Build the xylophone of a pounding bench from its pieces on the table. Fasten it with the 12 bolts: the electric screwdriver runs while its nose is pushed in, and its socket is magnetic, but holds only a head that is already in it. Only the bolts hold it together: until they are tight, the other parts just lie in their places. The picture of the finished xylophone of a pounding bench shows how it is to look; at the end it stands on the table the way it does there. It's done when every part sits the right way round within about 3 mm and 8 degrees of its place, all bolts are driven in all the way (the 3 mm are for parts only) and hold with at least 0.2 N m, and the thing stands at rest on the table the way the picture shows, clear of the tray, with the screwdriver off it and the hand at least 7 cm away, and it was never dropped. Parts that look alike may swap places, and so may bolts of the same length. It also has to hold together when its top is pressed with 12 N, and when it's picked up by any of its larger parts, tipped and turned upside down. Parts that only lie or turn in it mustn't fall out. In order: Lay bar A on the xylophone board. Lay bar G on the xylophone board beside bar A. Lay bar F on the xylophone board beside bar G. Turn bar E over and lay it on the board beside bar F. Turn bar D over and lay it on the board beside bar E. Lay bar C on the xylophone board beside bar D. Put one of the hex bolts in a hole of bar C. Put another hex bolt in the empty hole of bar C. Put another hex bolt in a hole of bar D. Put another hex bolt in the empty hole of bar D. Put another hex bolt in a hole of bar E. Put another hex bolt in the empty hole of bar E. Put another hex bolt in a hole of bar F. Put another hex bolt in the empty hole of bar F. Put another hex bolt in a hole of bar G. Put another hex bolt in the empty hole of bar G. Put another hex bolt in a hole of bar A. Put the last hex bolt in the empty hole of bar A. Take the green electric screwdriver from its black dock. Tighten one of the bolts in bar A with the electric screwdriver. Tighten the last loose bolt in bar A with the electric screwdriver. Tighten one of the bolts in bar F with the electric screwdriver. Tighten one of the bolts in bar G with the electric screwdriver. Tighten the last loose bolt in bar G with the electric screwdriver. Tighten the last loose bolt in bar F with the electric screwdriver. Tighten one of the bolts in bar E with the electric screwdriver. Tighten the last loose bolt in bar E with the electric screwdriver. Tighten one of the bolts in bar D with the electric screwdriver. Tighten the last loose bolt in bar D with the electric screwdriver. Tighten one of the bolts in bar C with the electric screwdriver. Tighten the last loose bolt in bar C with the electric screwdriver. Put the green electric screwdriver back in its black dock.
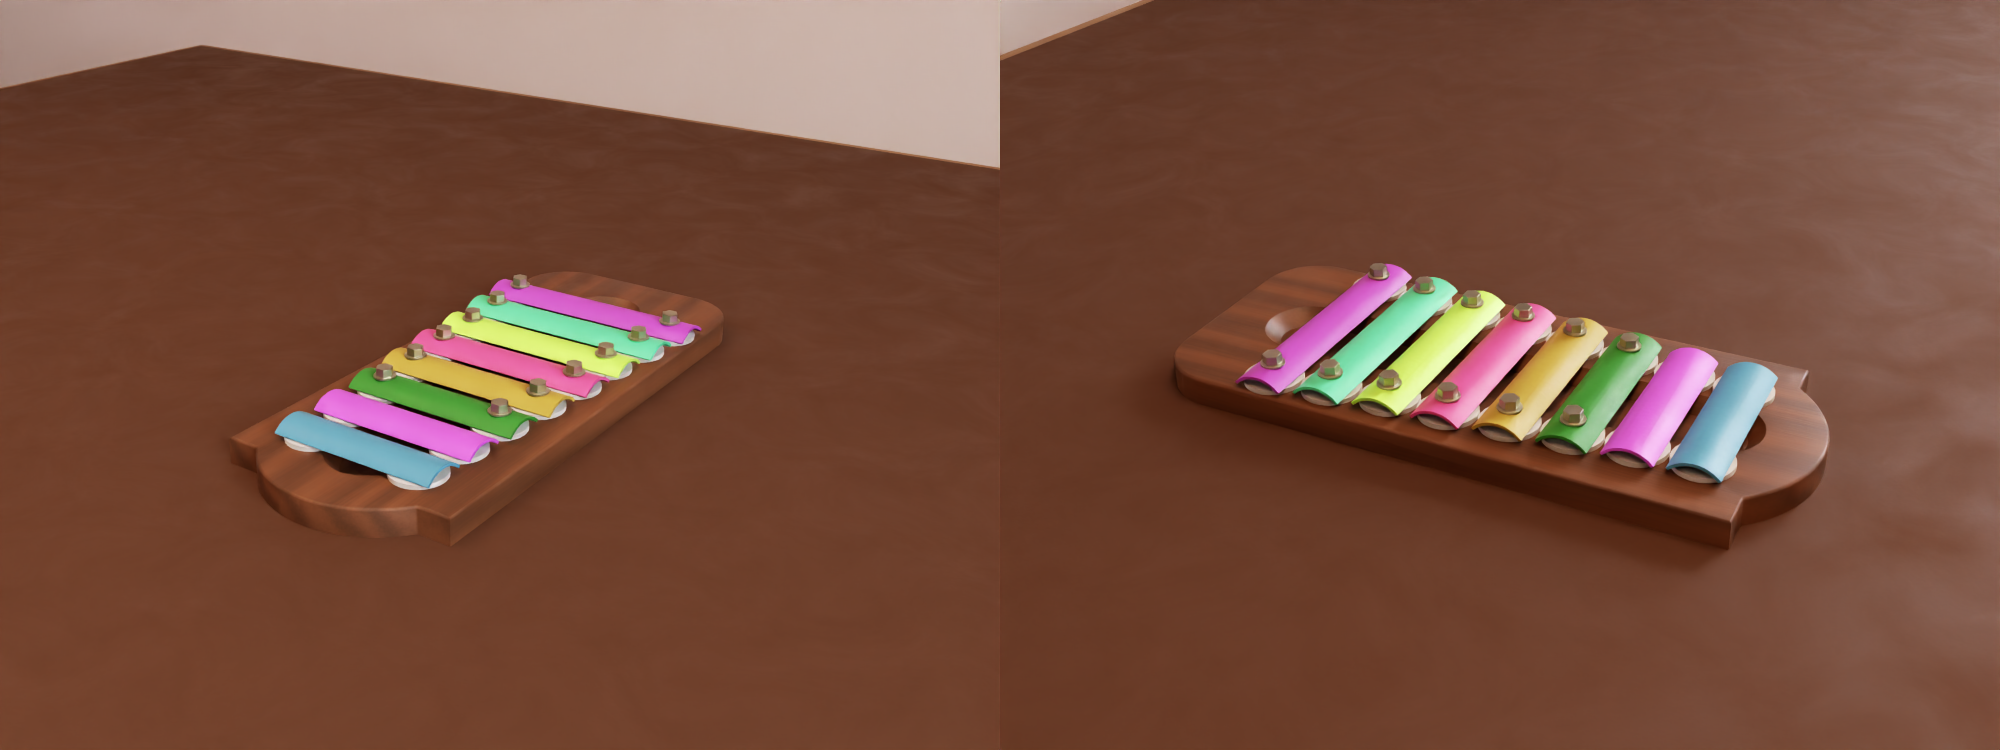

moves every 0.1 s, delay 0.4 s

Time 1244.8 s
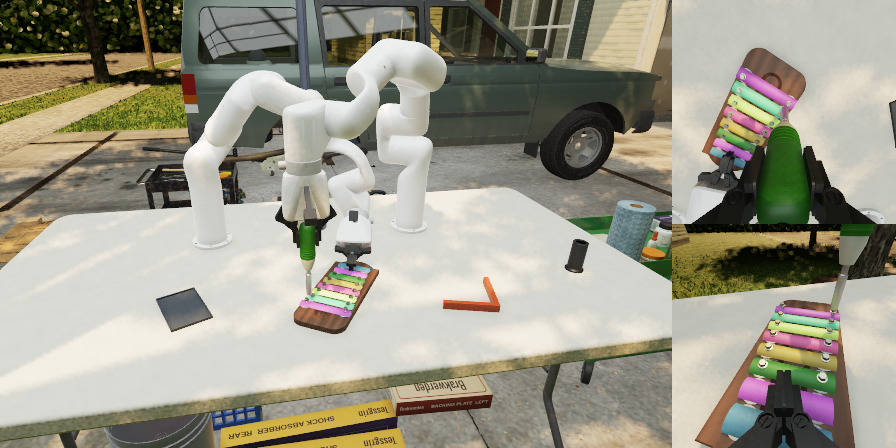C524 R510641493488533406401500512000e455533550 L483605457502600500401502483035e545521541

hold
hold
hold
hold
hold
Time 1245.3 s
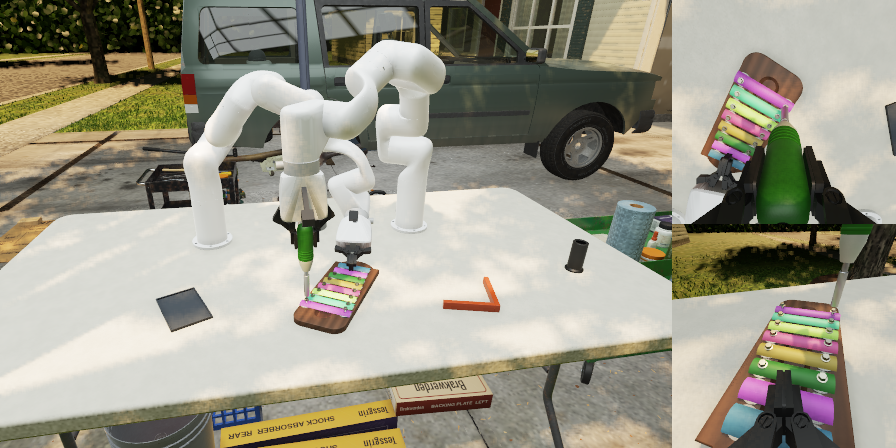C524 R510641493488533406401500512000e455533550 L482605456501600500401501483035e545521540

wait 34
L500500500
L500501500
L499503500
L499504500
L499504500
L500502500
L500502500
L501503501
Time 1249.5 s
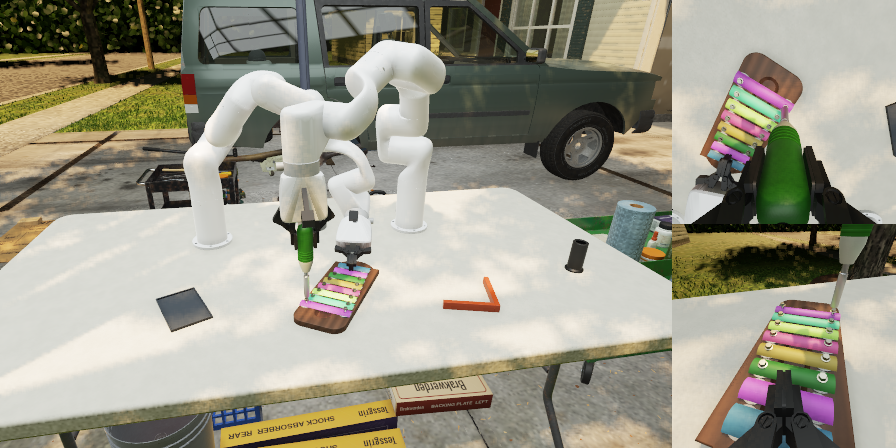C524 R510641493488533406401500512000e455533550 L482606456501600500401501483035e545522540

L501505501
L501505501500500500500
L501506501
hold
